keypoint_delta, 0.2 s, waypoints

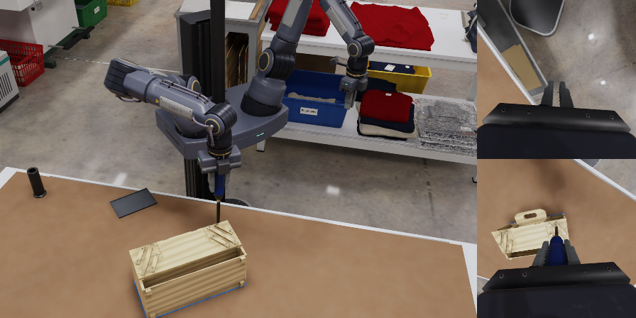R -40 870 987, -3 100 -1, 95 3 32, 30. L 417 874 1445, -1 100 0, 67 1 74, 11. Base. Camera 1186, 1 62 79, 100 -2 0

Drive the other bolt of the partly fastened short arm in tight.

R521501515507497500451499481 L499500501501500498501500499 B500500500
